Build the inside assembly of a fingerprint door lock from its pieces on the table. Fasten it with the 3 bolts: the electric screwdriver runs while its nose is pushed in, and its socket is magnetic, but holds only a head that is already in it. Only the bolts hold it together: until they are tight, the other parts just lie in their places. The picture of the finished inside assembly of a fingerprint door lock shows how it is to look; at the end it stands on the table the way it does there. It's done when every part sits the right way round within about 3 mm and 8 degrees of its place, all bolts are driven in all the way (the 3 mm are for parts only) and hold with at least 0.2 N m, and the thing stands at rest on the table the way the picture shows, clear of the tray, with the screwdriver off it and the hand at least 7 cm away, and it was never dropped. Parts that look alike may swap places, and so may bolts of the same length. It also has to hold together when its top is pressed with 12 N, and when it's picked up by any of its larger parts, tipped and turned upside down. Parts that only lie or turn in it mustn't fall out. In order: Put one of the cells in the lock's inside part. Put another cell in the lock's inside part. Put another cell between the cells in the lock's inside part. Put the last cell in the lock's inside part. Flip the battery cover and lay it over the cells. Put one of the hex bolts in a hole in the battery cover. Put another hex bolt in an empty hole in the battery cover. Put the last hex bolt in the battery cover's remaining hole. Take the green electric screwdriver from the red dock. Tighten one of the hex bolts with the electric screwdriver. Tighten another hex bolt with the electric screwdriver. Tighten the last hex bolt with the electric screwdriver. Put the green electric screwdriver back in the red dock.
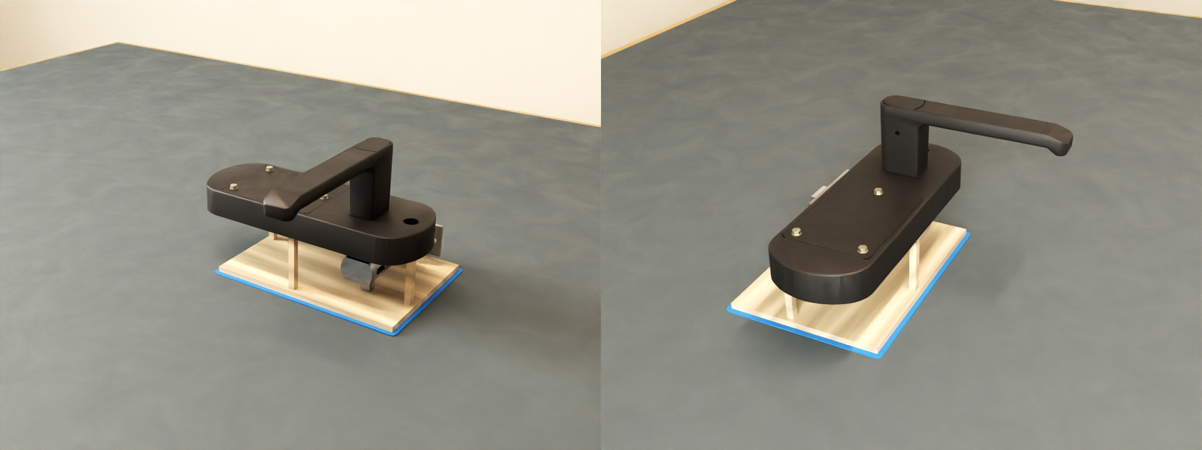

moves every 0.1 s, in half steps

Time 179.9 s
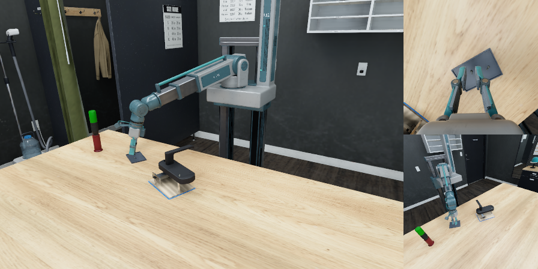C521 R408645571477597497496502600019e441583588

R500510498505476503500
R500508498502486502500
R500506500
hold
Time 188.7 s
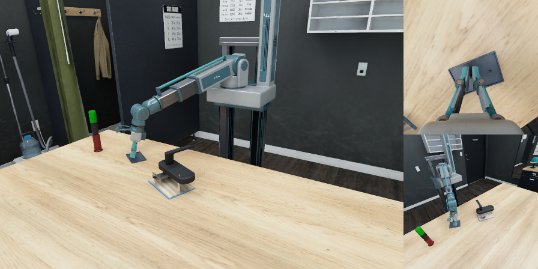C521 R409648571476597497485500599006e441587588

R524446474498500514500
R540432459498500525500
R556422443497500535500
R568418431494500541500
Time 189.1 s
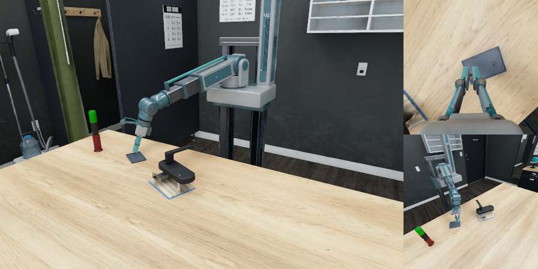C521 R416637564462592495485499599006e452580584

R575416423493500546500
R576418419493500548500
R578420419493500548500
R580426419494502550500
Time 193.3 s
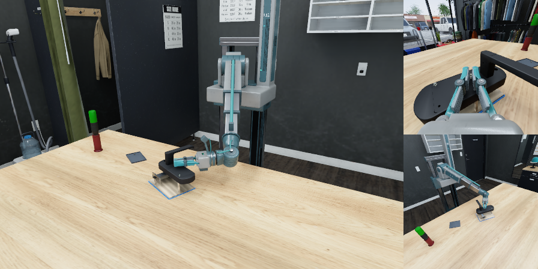C521 R471631509401504487487499599006e530618538

R500506500
R500506500
R500506500
R500506500
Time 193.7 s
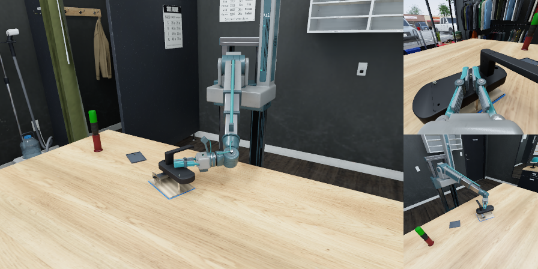C521 R471632509401504487487499599006e530619538

R500506500
R500506500
R500506500
hold
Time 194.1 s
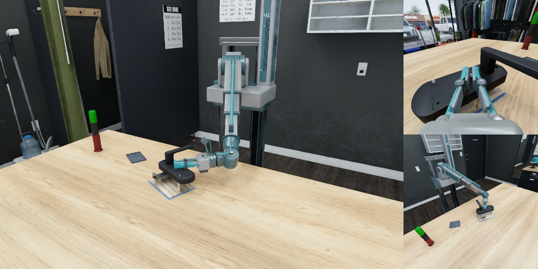C521 R471633509401504487487500599006e530620538

R498504500
hold
hold
hold
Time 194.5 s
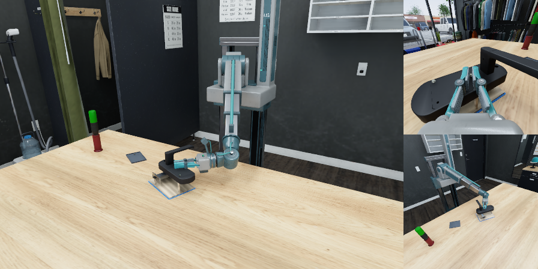C521 R471633509401504487487500599006e530620538

R500500500
hold
hold
hold
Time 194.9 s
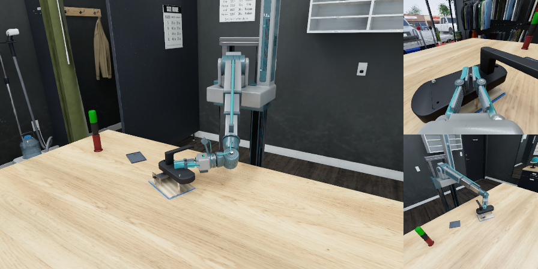C521 R471633509401504487487499599006e530620538

hold
hold
hold
hold
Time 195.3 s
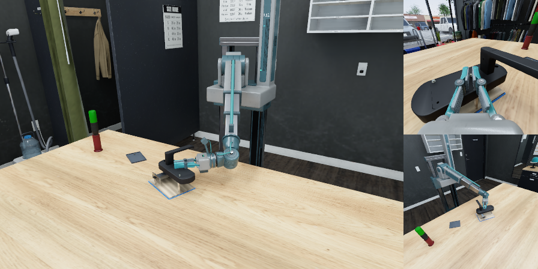C521 R471633509401504487487499599006e530620538

hold
R500500500500500500514
R500500500500500500512
hold
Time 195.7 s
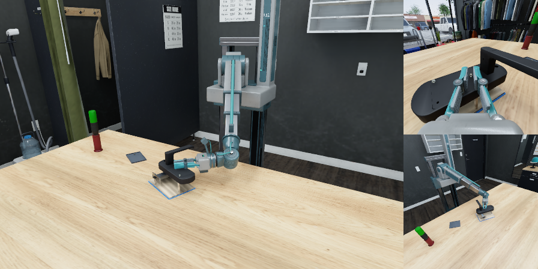C521 R471633509401504487487499599018e530620538

hold
hold
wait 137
R500496500
R500490500
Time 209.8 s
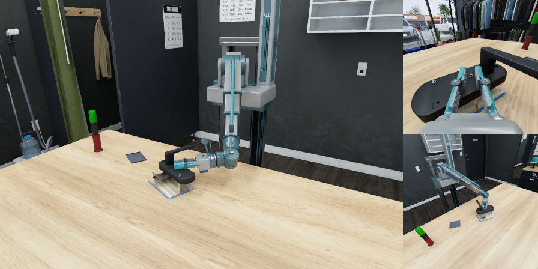C521 R471633509401504487487499599019e530620538

R500480500
R500466498
R500442498
R496418503
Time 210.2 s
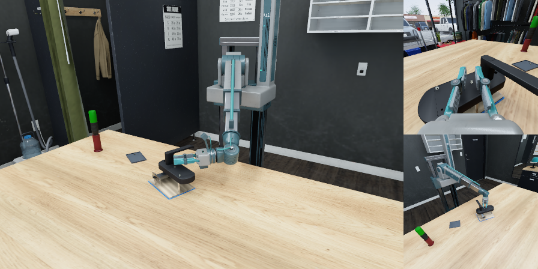C521 R471626508401504487487499599019e530615538

R490400514499500494500
R476398530498502486500
R452422556494504473500
R431454578492506463500
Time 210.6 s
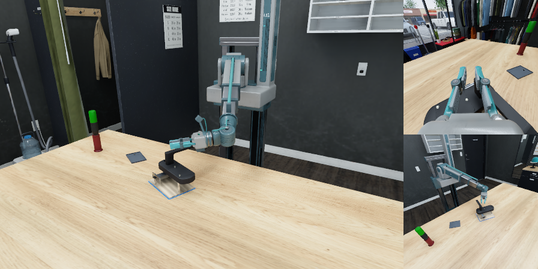C521 R468612513401511488489501599019e527598543

R416486594491506455500
R413506601491508453500
R414520600493510453500
R416530598493512453500
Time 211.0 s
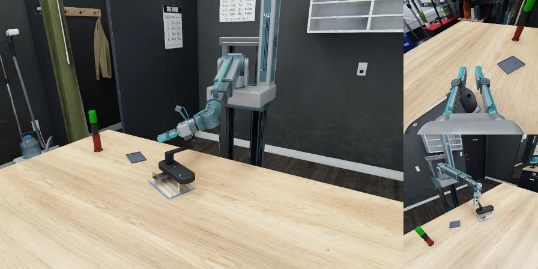C521 R451612531408539493496509599019e513584557

R418540594493512453500
R419546592493514453500
R421550591495514454500
R421550591495516454500
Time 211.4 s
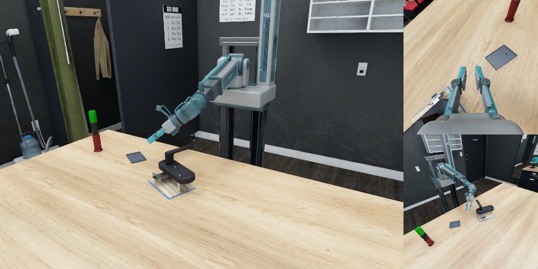C521 R438619546422562497506512599019e496579568

R421552593497516454500
R421554593497518456500
R423554591499518456500
R423556589499518458500
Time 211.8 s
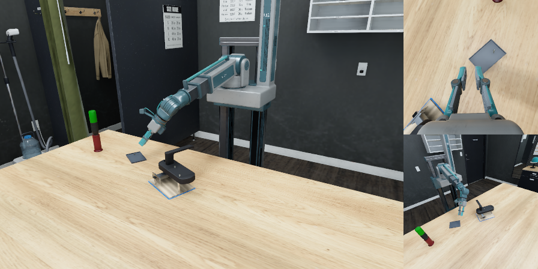C521 R426627560438578502518511598019e476578578

R424558587500518460500
R428560584500518462500
R437558575503516465500
R445554563504514471500
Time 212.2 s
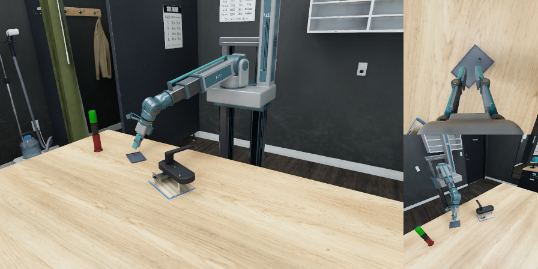C521 R412639576460591509531505595019e456581586

R457548549503512477500
R467540537501510484500
R479530523502506488500
R488522514
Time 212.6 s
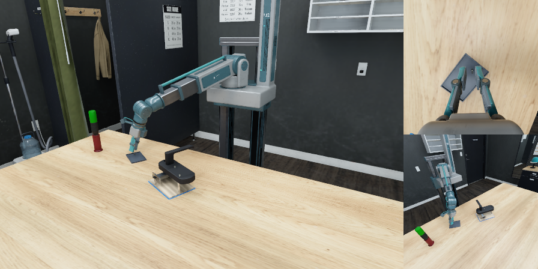C521 R407645582469594511536500593019e444585590

R495512507
hold
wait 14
R500500500500500500493
R500504500
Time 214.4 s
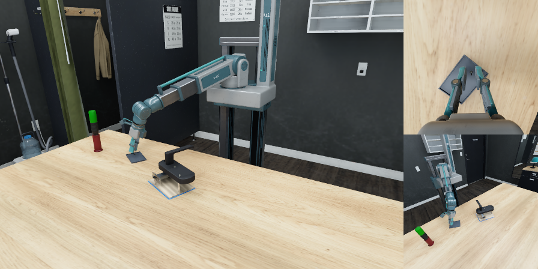C521 R407646582470595512536500593019e443586590

R498506500
R498512500
R498516502
R498518502
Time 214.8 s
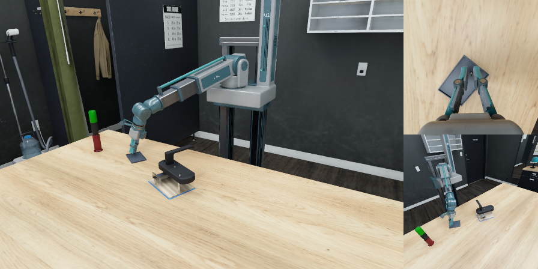C521 R406647582470595512536500593012e443587590

R500518502
R500514500
R500510500
R500506500
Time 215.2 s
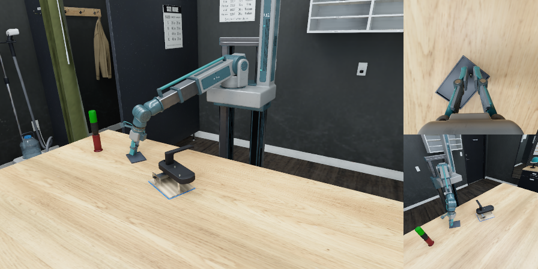C521 R406650582470595512536500593012e442590591

R500504500500500500489
hold
hold
hold
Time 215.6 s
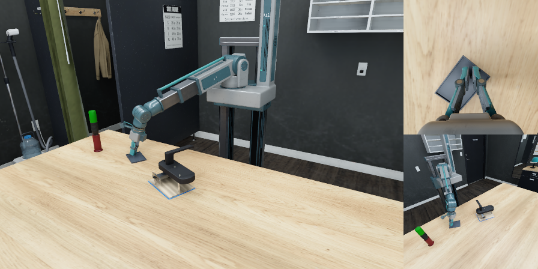C521 R406651582470595512536500593007e442590591

hold
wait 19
R500498500
R500494500
R500486500500498500500
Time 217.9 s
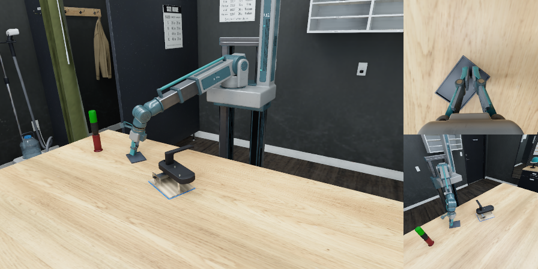C521 R406650582470595512536500593006e442590590

R504476497498498500500
R514464486497494505500
R529450467494488511500
R549438448491482518500
